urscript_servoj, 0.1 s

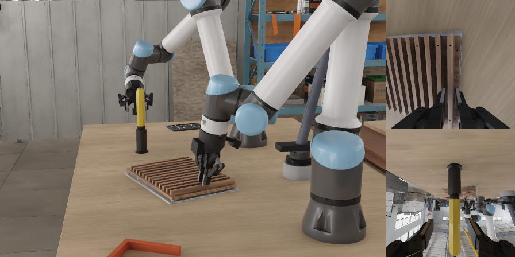R joints -46 17 112 65 49 -162, 487 -443 155, 0 94 -35, -100 0 -1, 62. L joints 20 -4 148 156 80 -137, 326 137 61, 13 -24 -96, -36 89 -27, 16. Camera 569 1569 539, -14 -96 -23, -99 15 0
servoj([-0.7982, 0.2924, 1.9471, 1.1392, 0.8573, -2.8212]) # right
rq_move(70) # right
servoj([0.3510, -0.0776, 2.5849, 2.7182, 1.4018, -2.3839]) # left
rq_move(208) # left

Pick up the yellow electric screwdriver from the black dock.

servoj([0.4027, -0.0845, 2.5084, 2.5799, 1.4663, -2.3431]) # left
